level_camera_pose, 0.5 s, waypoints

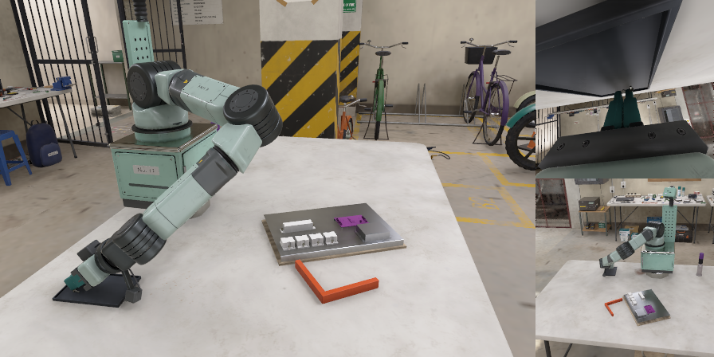R -423 489 657, -79 58 23, -27 1 -96, 6. Camera 1271, -1 37 93, 100 2 0
R394622414421558523473501404006

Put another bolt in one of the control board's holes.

R397617414422559520474499403006
